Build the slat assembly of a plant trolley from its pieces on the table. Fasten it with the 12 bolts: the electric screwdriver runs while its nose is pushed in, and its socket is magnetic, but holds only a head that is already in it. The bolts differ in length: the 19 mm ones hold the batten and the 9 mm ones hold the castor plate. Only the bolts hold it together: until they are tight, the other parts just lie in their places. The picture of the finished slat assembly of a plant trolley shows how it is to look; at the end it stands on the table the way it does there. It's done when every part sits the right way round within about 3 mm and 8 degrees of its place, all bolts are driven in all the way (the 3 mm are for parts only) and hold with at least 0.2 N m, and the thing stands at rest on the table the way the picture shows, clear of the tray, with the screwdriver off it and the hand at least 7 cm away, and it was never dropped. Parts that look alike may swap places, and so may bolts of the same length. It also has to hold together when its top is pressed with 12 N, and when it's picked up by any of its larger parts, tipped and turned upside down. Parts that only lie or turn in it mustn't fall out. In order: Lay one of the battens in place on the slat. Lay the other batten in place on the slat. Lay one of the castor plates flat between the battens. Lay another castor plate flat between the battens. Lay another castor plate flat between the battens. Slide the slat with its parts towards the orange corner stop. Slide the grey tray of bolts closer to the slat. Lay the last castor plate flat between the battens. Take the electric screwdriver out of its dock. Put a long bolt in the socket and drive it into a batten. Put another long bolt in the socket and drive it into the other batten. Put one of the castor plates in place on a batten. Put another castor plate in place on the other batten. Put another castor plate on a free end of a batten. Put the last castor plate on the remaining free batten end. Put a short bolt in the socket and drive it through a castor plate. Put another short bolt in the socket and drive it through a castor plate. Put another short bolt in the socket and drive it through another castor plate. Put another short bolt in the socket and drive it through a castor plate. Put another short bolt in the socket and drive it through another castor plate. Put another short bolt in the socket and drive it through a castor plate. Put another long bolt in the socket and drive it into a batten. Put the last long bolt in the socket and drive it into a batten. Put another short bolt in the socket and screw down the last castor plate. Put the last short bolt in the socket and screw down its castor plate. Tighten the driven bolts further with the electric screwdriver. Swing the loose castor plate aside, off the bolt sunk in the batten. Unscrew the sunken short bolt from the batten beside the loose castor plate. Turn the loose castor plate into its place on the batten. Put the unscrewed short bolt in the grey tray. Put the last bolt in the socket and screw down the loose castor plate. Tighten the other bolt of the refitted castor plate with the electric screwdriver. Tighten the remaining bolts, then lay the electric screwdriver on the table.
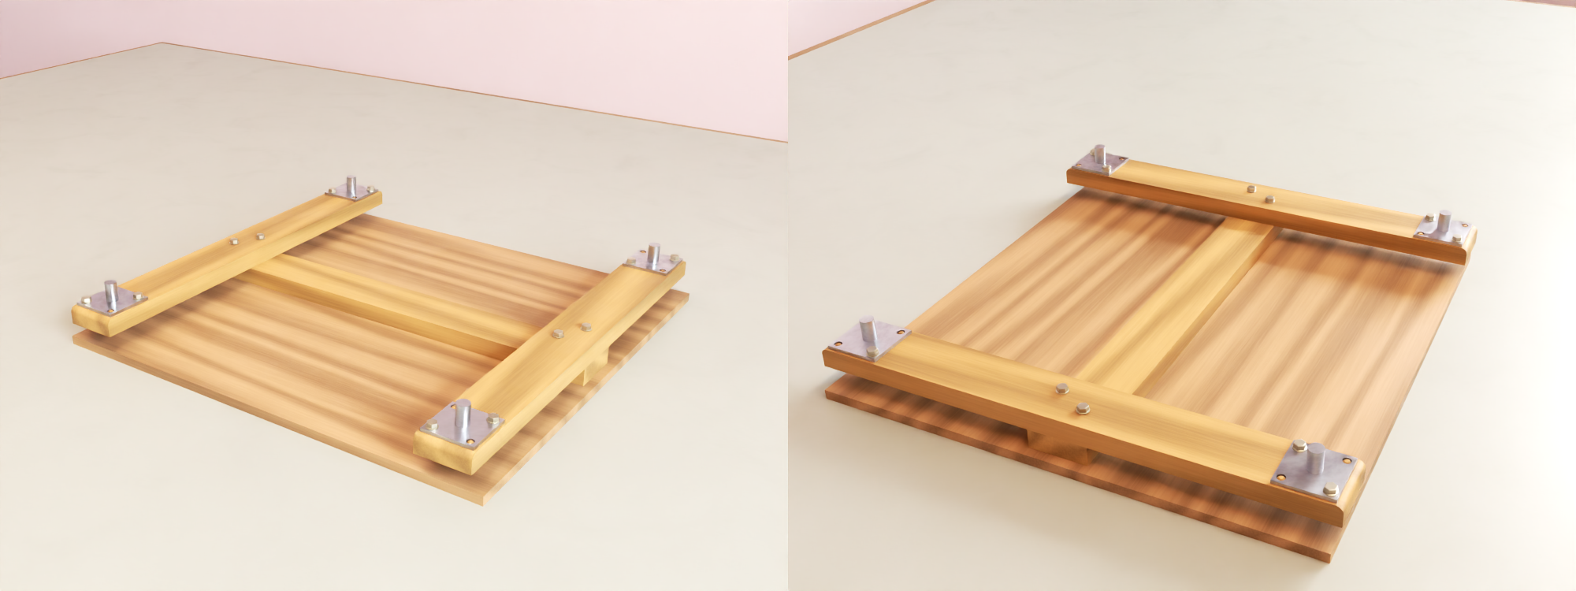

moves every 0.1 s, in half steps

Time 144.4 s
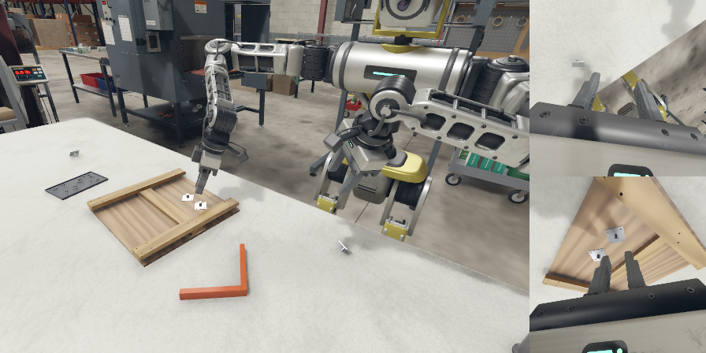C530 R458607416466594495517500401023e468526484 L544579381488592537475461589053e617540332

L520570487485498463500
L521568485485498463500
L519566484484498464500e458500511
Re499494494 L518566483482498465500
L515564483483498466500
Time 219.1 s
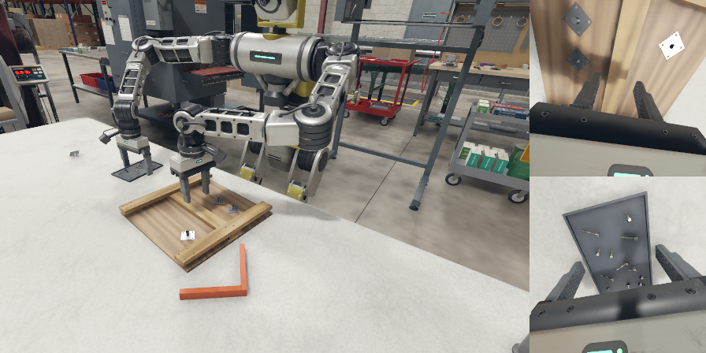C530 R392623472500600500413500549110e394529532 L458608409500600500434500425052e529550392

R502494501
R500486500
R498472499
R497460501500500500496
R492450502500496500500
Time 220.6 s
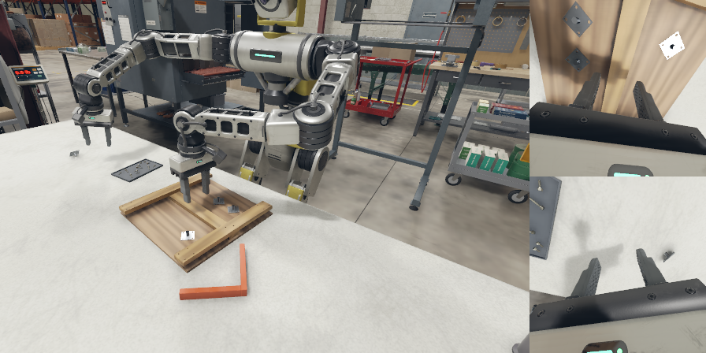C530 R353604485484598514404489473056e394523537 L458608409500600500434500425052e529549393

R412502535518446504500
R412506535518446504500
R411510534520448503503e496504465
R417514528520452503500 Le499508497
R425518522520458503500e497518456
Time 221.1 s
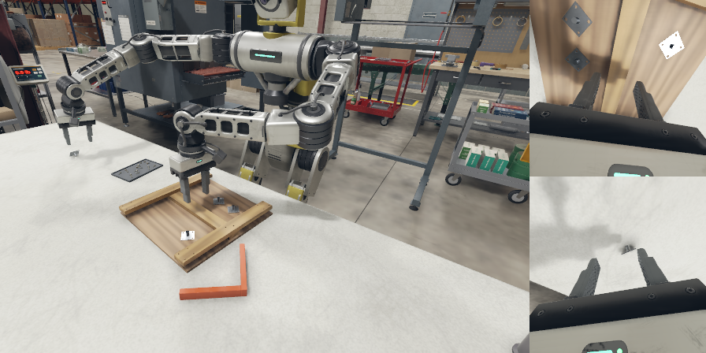C530 R331607494475594521427496431059e393526529 L459609409500600500434500425052e529549392

R443522516515468502495 Le499506497
R460518508509478501500
R482522506504488500500
R494522501
R498510499
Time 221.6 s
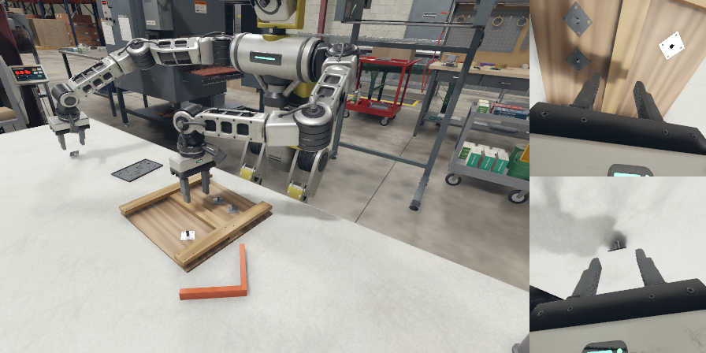C530 R323611496471593523438500422054e393530521 L458608409500600500434500425052e529550392

hold
hold
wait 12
R499504502
R497508501
R494516501
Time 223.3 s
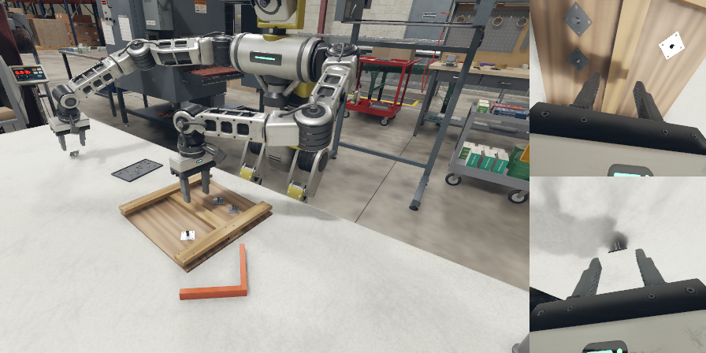C530 R323612496471593523438500422054e393531520 L458608409500600500434500425052e529550392

R492524505500498500500
R490530508
R490532508
R491528506
R494520506
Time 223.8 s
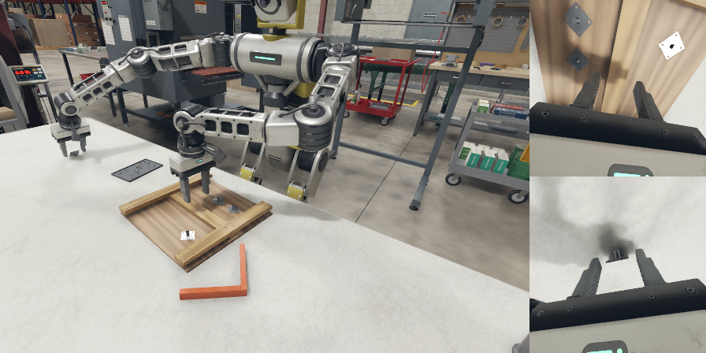C530 R321619498471593523438500421054e394537516 L458608409500600500434500425052e529550392

R496510502
hold
hold
R500500500500500500460
R500500500500500500460
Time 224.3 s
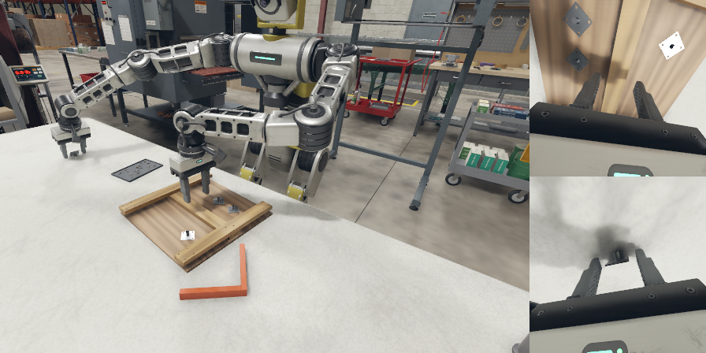C530 R320621498471593523438500421048e395539515 L458608409500600500434500425052e529550392

R500500500500500500460
R500500500500500500490
R500500500500500500490
R500500500500500500490
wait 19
R500496500 L497498501502502501503
R500488500 L494494501504508505500
R502476501 L487490502505518510490
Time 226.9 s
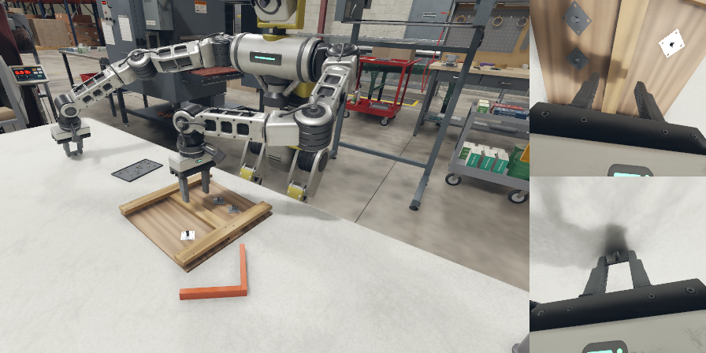C530 R320621498471593523438500421031e394538516 L458608409499600501433500426055e529550392

R503460499 L480482506508530517500
R506450494 L473476509513540525493
R515444488496502495500 L468472511513548532500
R531448477491502492500 L466468510511550535493
R551460463485504491500 L465466511509552539500
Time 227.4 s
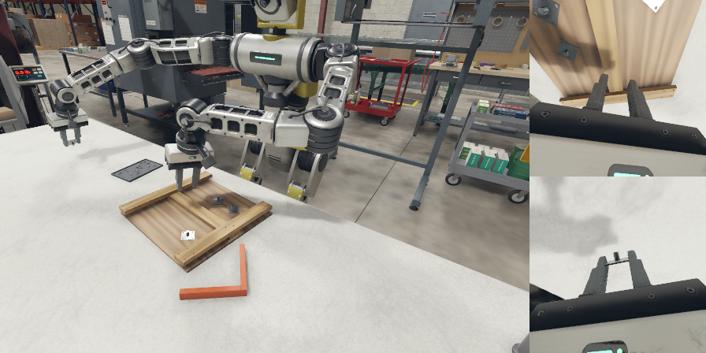C530 R324608495473594520438499422031e393529523 L451601411478596516411487456030e534551390

R567470452481506486500 L465466511507550542495
R576474446477506484500 L468466511504548543500
R583476441477508481500e502480534 L468468511500548545500
R588478441475508480500 L466470510499546547500
R586478440475508480500 L465472511496544549500
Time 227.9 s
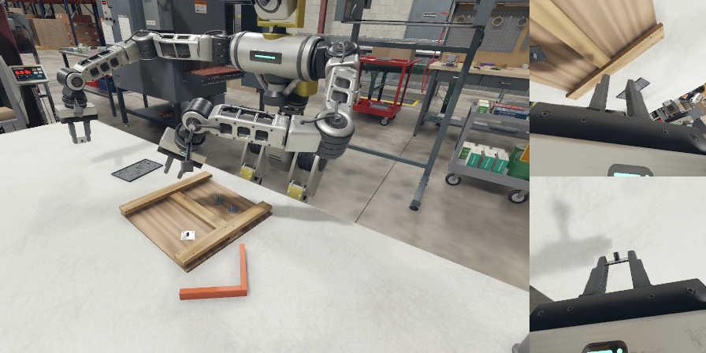C530 R344600481487599502432493427031e394523534 L442592414453581535413452496025e539554391

R585478442476508478500 L465472511493542550500
R583476441476508478500 L466470510492540551503
R582478440478506479500 L467472508490536555500
R580482439478506479500e501496506 L469474509488532554496
R580484439476508478500 L471474508487526548500
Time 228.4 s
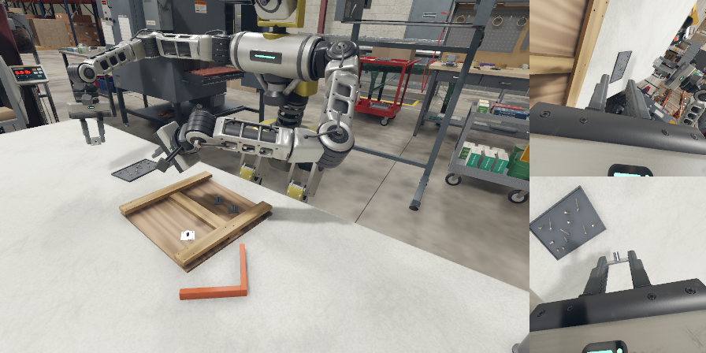C530 R364595467503599483427491432031e395523538 L434586417436560548444421524027e541561394

R582488440477508476500 L477478507489520538500
R584492439479506477500 L486486503493514526500
R587492436479506477500 L492492502497508517500
R587492439477506476500e498502492
R585490442478506475500 L500500500499500502500e501502494
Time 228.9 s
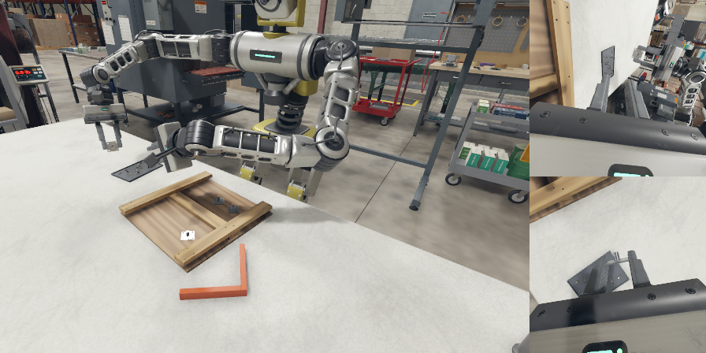C530 R388592449522589461420494440031e395524537 L429582418429545554471411536024e540565397

R587492443480506476500e498506487 L500500500
R588492441480506476500 Le501502494
R586490440480506476500e496506476
R581498444481504477500
R569492446482504480500
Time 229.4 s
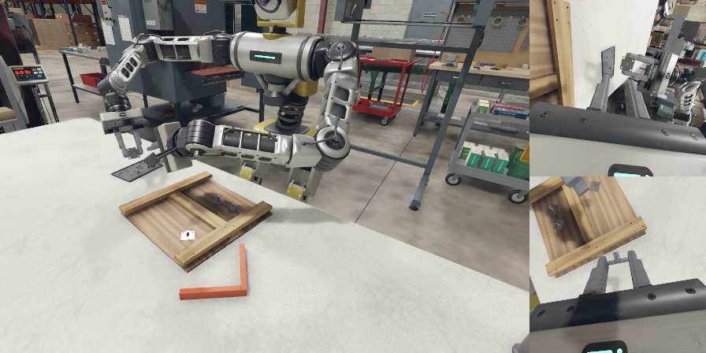C530 R411590433538574444417501445031e394527532 L429581418429545553471411536024e540564396

R556498459485504482500
R538496472490502486500 L500500500
R521498485
R509498494
R501500498498500499500
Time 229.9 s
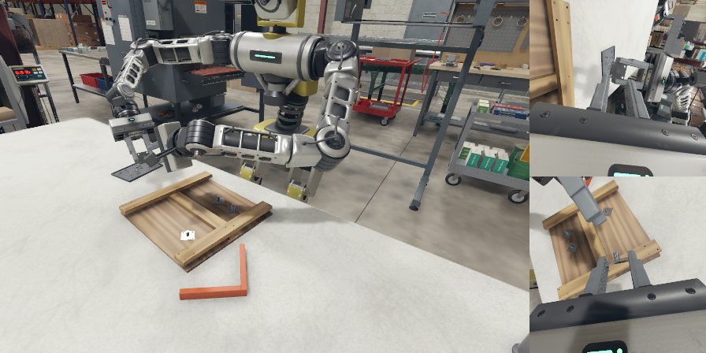C530 R420589426544565438416505446031e394530529 L429581418429545553471411536024e540564396

R500500500
hold
hold
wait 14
L495502504
L488506509
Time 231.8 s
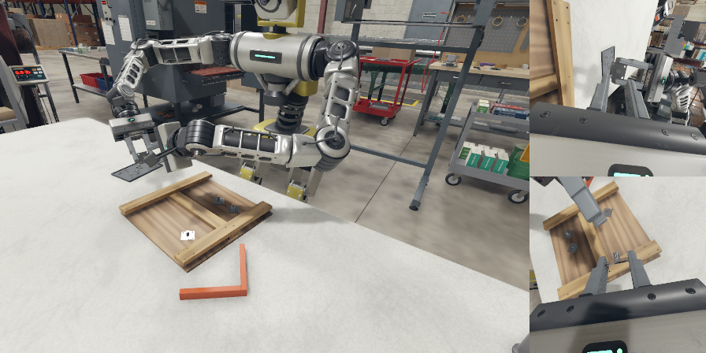C530 R420589426544565438416505446031e394530529 L429582418429545553471411536024e540564396

L479512515499500502500
L474514519499498502500
L473514521
L475516518
L479514515
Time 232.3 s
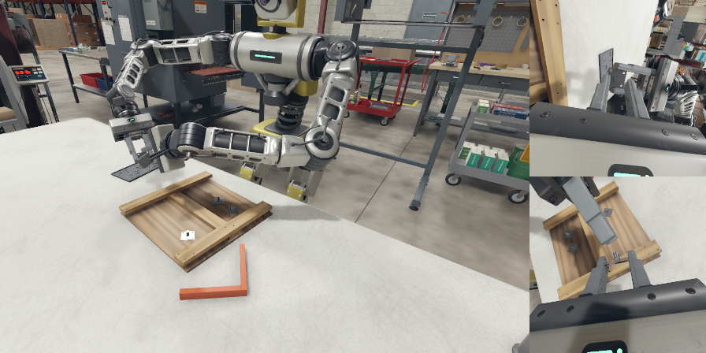C530 R420589426544565438416505446031e394530529 L423585423428545553471411536024e534566400

L483512513
L486508510
L491506506
L495504504
hold
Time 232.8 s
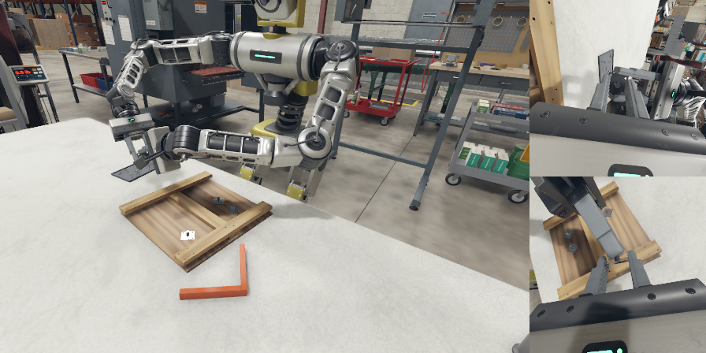C530 R420589426544565438416505446031e394530529 L419587425428545553471411536024e531567401

L500500500
L501498498500500500476
hold
hold
hold
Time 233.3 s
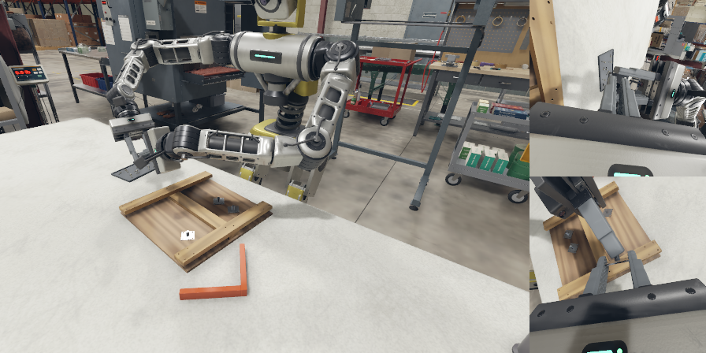C530 R420589426544565438416505446031e394530529 L419587425428545553471411536006e531567401

hold
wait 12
R500500500502500501522
hold
L500500500
hold
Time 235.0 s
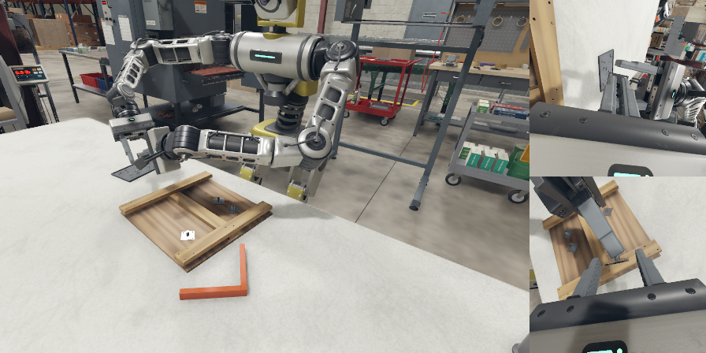C530 R420589426544565438416505446053e394530528 L420587425428545553471411536006e531567401

R498498503
R496492507
R491484515
R483476524
R476470532 L501502498494502501500
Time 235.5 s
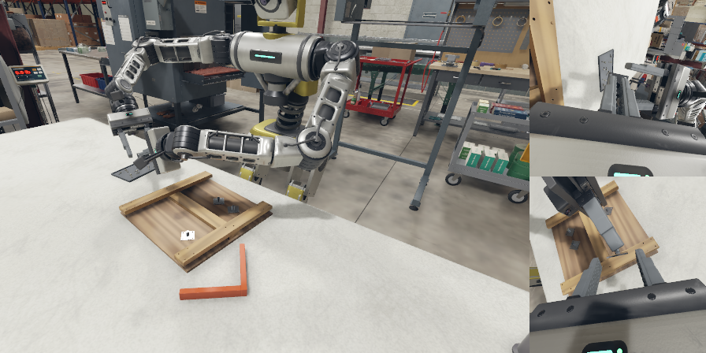C530 R417585430544565438416505446053e394529532 L419587425428545553471411536006e531567401

R477468533 L505504491487506502500
R483472527 L514510481474512500500
R487482518 L523516470460522501500
R492490509 L531518461447532502500
L538522453440538503500
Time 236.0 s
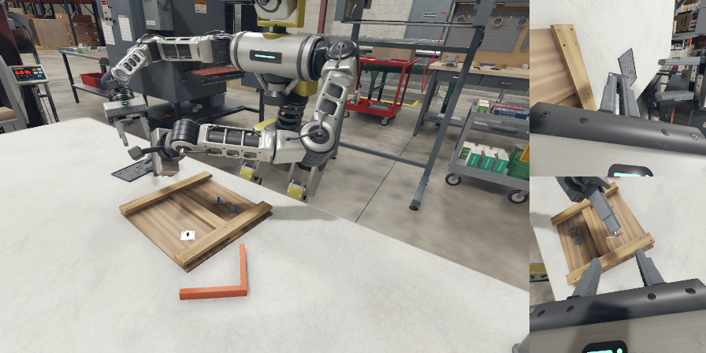C530 R413580436544565438416505446053e395527539 L425591418436561547483429569006e532562398

L542524451438544502500
L542526451437550499500
R500500500 L543530446438552497500e499460478
L543532446444556496500
L544536447448558493500
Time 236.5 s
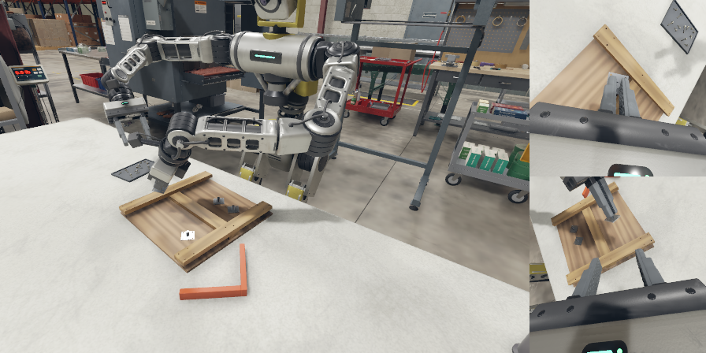C530 R414580436544565438416505446053e395527540 L436599404456584533524476594006e532553392

L545538450451558491500
L539540456459552491500
L529538464469542493500
L519542477480528495500
L510544487489514495500
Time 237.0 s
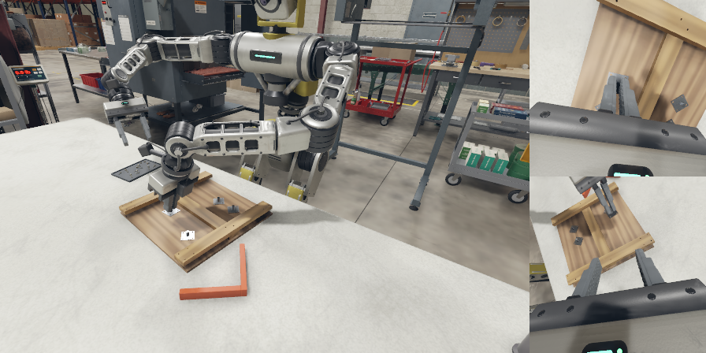C530 R413580436544565438416505446053e395527540 L444609395472594520558500582006e531551392

L505544496
L500538500
L498530499
L499520502
L499514502
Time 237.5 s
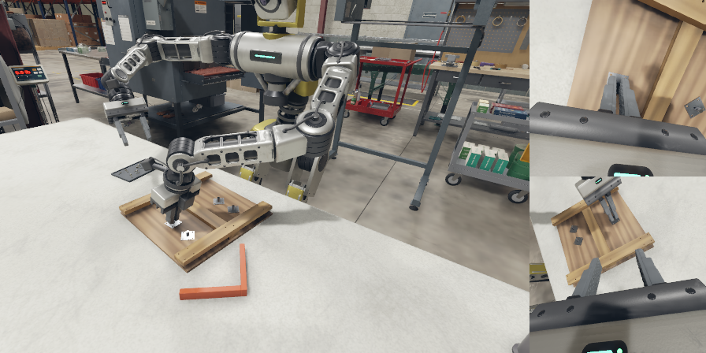C530 R413580436544565438416505446053e395527540 L445617394473594520558500581006e530554394

L500510500
L500508500
L500506500
hold
L502504501
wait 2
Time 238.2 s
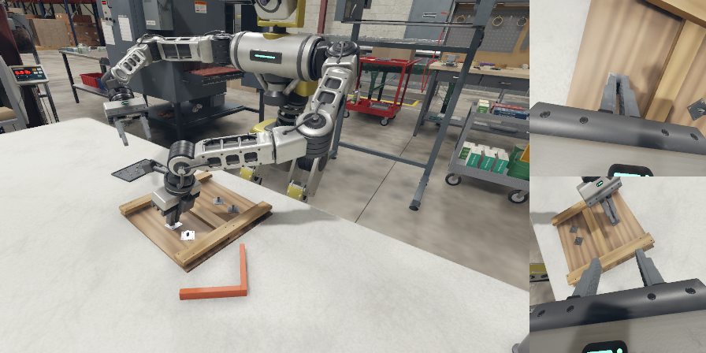C530 R414580436544565438416505446053e395527540 L444619394472594519558500581006e530555394

hold
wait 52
L500504500500502500516
hold
L500502500500500500500
hold
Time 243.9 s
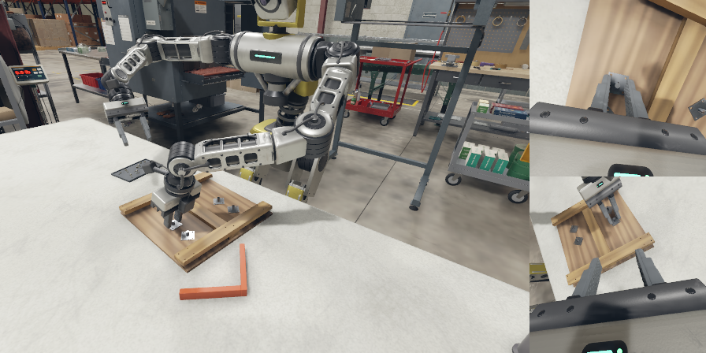C530 R413580436544565438416505446053e395527540 L445619394473594520558500581022e530555395

L500496500
L500490500
L502478501e504484490
L503462499
L508450495500496500505
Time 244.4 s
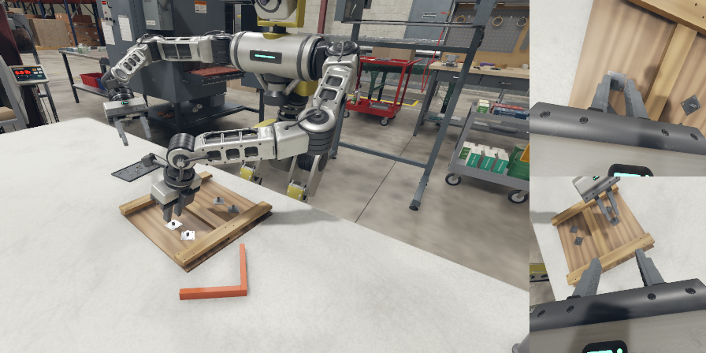C530 R413580436544565438416505446053e395527540 L445613394473594519558500581022e531553393

L523446489499492497500
L541444483499488497504
L561446477500484496500
L574450471499478494504
L581452468499476494500
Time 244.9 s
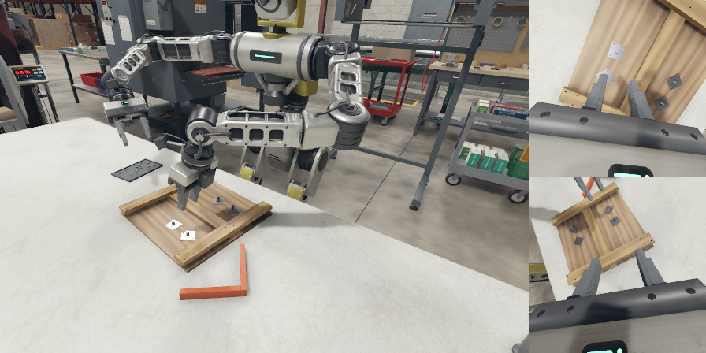C530 R413580436544565438416505446053e395527540 L459599388473595514545500589033e544547387

L584454467499476494504
L585454465500476496500e581468487
L585454465500476496505
L584456467499474494500
L582456466498474496504
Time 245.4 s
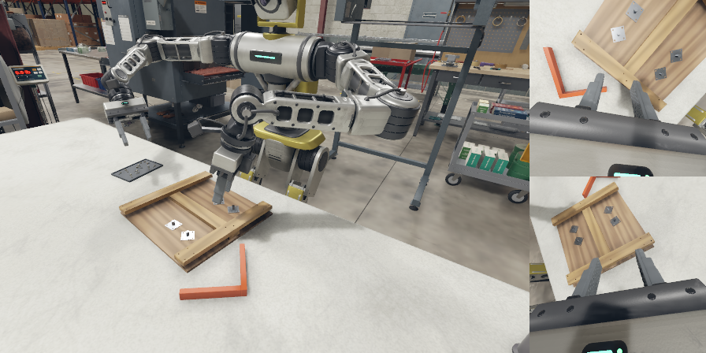C530 R413580436544565438416505446053e395527540 L482587379474596506523500597046e565539384

L580454465499476497500
L580452465499476497504
L580452465499476497500
L582454466498476496504
L583454464498476496500
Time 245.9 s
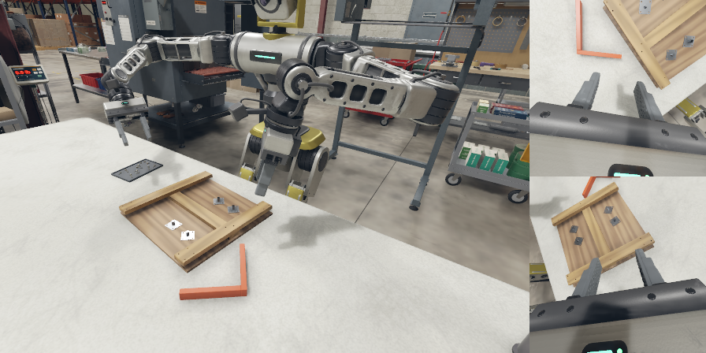C530 R413580436544565438416505446053e395527540 L501576371475597500503501600054e584533387

L585456465499474497504
L585456465498474499500
L584456467498476499504
L583454464498476499500
L582456462497474501500
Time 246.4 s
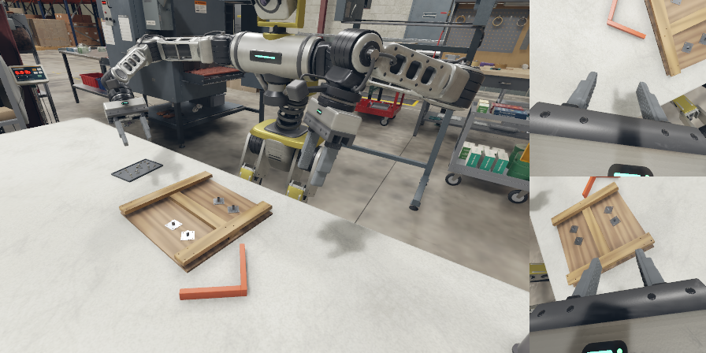C530 R413580436544565438416505446053e395527540 L526562360477597492478503597062e600527395

L585468461497474501500
L588482460497472501500
L592496461497472501500
L594502462497472501505
L596504463496472502500
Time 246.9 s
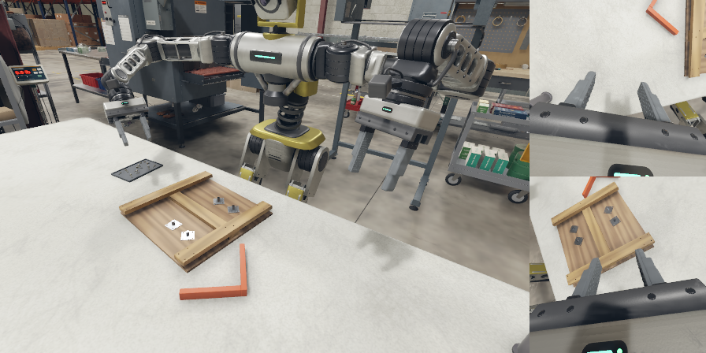C530 R413580436544565438416505446053e395527540 L550559350479596484454504589067e612524405

L596506463496472502500
L594510462496472502497
L595510460496472502500
L596510463495472504500
L595510465497472505500
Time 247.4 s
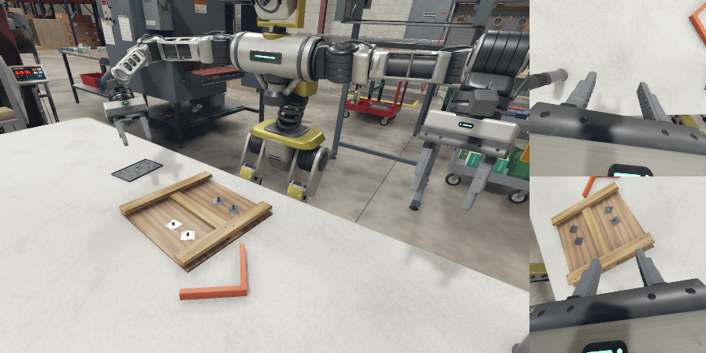C530 R413580436544565438416505446053e395527540 L575562340481595476432505574064e619520415

L596510466497472505500e513500520
L596508463495472504500
L594506462494472506500
L594506462496474507500
L596506458496474507500
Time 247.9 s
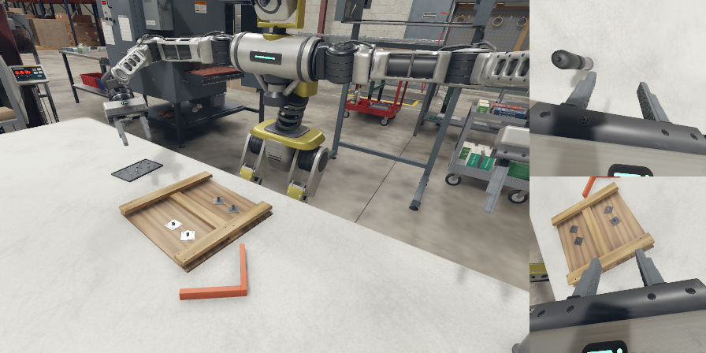C530 R413580436544565438416505446053e395528540 L601563329482593468416503554064e621520418

L593508459494472506500
L584510463495474504500
L571514464497478505500
L552526466497484505500
L531536470496490502500
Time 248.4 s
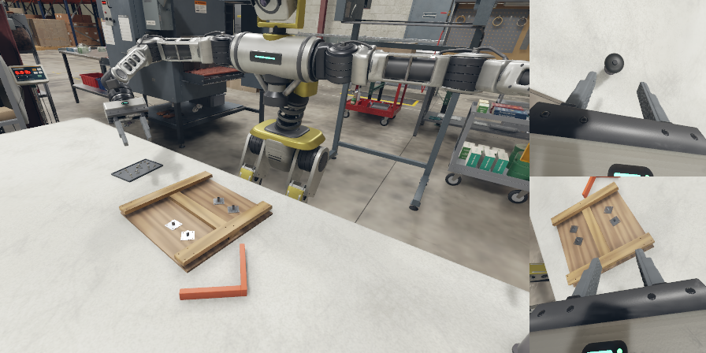C530 R413580436544565438416505446053e395528540 L619568320484591462407499537064e618522413

L510542476498494499500
L497538482
L496528488
L497516493
hold
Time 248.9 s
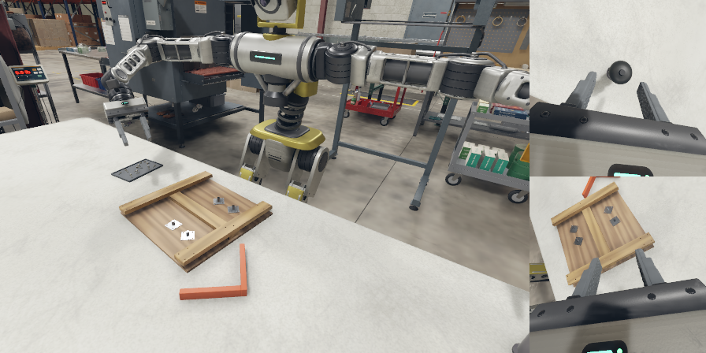C530 R413580436544565438416505446053e395528540 L620575316485591461406500535064e615524409

hold
hold
L500500500
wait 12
L499506497
L498512496
L495520492
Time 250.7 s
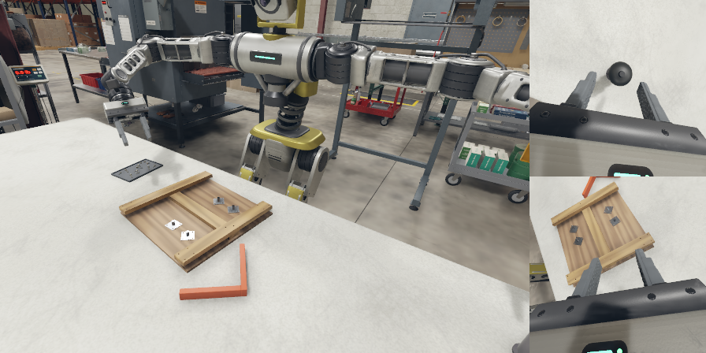C530 R413580436544565438416505446053e395528540 L619577315485591461406500535064e614524408

L495524490
L496528488
L496530488
L496532488e483504482
L494530487
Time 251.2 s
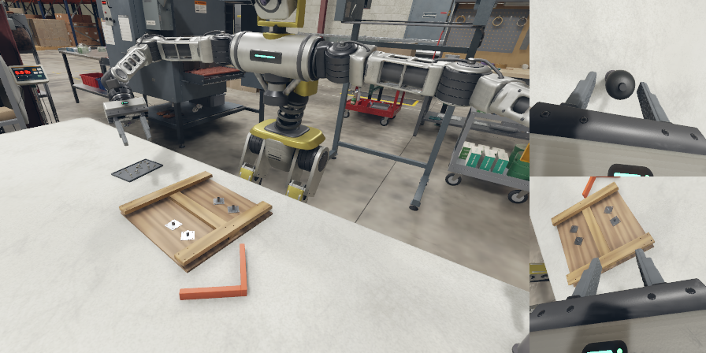C530 R413580436544565438416505446053e395527540 L618584313485591461406500535064e611527404

L496522491
L497516493
L500506496
hold
L500500500
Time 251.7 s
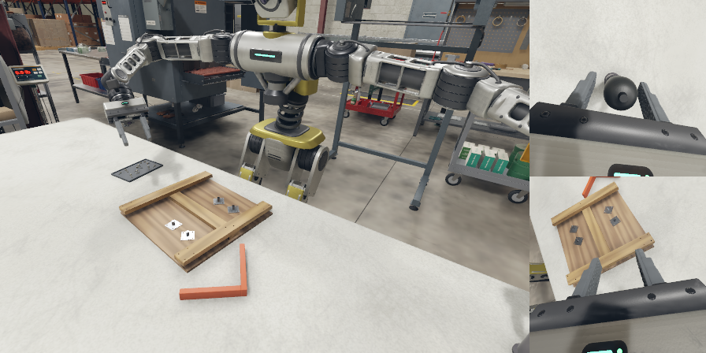C530 R414580436544565438416505446053e395527539 L617588311485591461406500535064e608528402

L500500500500500500460
L500500500500500500460
L500500500500500500460
L500500500500500500490
L500500500500500500490
L500500500500500500490
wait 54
R499500502500500500497 L500496500
R497504505502498504500 L500490500
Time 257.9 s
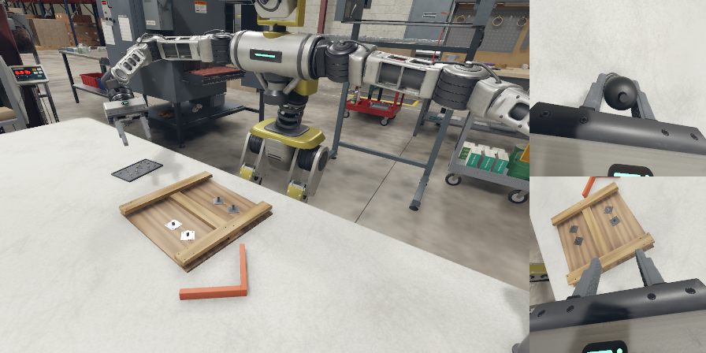C530 R413580436544565438416505446052e395527540 L617588311485591461406500535036e608528402

R493510512504496509489 L502476501
R489518521507492516500 L502456501
R486524531512488522488 L500438500
R483530539515482528500 L498430499
R481536542518480532488 L498426499
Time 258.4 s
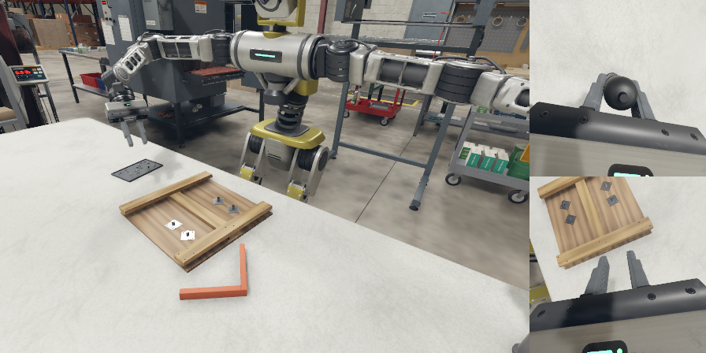C530 R410585442537577448421497438029e395526541 L617576311485591461406500535036e609525403

R480538544518480532500 L499422502
R480540544519478530493 L499420502
R482540545522476530500 L499422502
R482542545523476528500 L491428504499504502500
R480544544523476528500 L477442511499510502500
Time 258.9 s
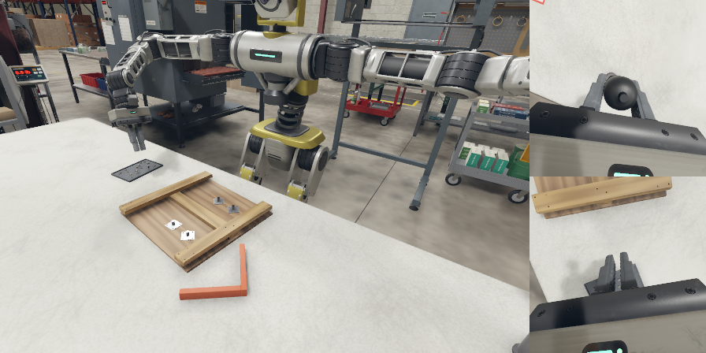C530 R405596454522593470438490422010e395525540 L617556311484591461407500536036e608522401

R479546546522476525500 L460456520496518502500
R479546546523476524500e496498483 L439472530496524502500
R480544544523476524500 L424486540497532505500
R481538538522478521500 L415494546497536505500
R486532534518482516500 L414496548496538507500
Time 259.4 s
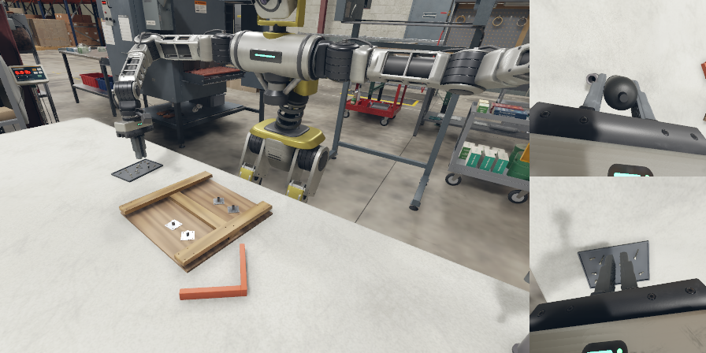C530 R400607465505600493459496409010e394526536 L600550320473589463418499557036e615521409

R491522525513488510500 L413494550496538507500
R495514516509492505500 L414492548496538507500
R499506506 L411492549497538505500
L411494549497538505500
L411494549496538507500
